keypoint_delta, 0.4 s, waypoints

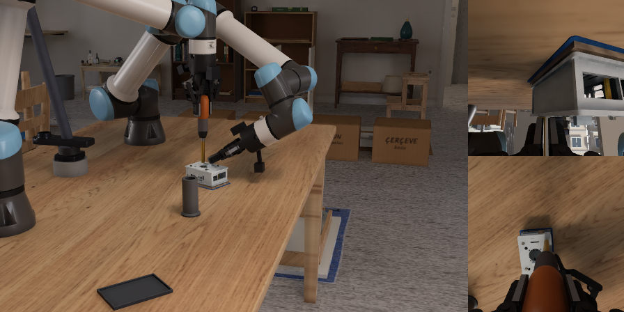R -89 313 1651, -1 100 0, 70 1 71, 34. L -50 454 1633, -82 51 26, -30 0 -95, 4. Camera 524, 0 27 96, 100 0 0

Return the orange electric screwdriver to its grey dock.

R500496499523500525475499477 L500501500499501495501501504
